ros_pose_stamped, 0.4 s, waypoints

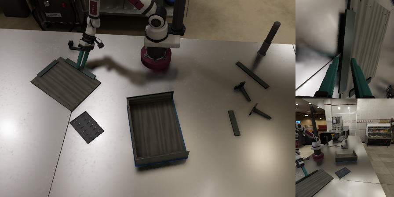R 103 -401 25, 54 -33 -78, 66 -41 63, 28. Camera 981 36 1108, -54 -5 -84, -8 100 0
pose: {position: {x: 0.1032, y: -0.4013, z: 0.0253}, orientation: {x: 0.822, y: 0.461, z: 0.164, w: 0.291}}
gripper: {position: 0.0278}

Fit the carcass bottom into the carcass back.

pose: {position: {x: 0.1068, y: -0.4041, z: 0.0262}, orientation: {x: 0.820, y: 0.460, z: 0.167, w: 0.297}}
gripper: {position: 0.0280}
